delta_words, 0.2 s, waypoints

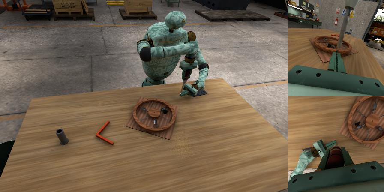R 337 620 916, 4 99 -9, -93 0 -36, 35. L 346 790 924, -83 9 -56, -56 0 83, 2. Base. Camera 1631, 4 66 75, 100 -6 0

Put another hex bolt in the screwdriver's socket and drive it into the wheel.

R right 1 down 2 close 10 L right 0 tipaway 0 close 2
